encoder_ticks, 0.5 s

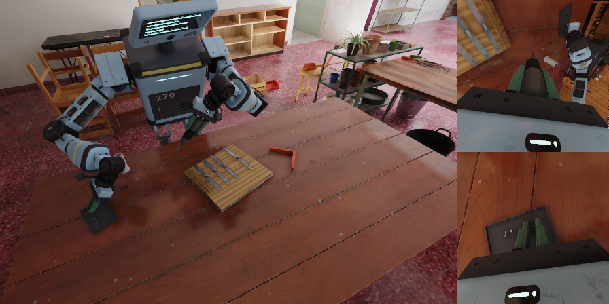R joints 63 59 -55 107 -156 103 114, 473 -478 24, 18 -65 -74, -96 -27 0, 12. L joints 91 17 -44 101 89 -97 61, 461 -10 266, -15 -59 -79, -20 -77 61, 34. Torso joints 400. Base. Camera 1179 -157 766, -70 29 -66, 40 91 -3
2761,2720,1420,3270,268,3215,3343,12,3085,2238,1544,3198,3066,946,2738,34,400,0,0,2048

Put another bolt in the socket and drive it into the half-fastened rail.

2792,2733,1393,3285,296,3221,3356,12,3085,2239,1545,3199,3068,946,2738,0,400,0,0,2048
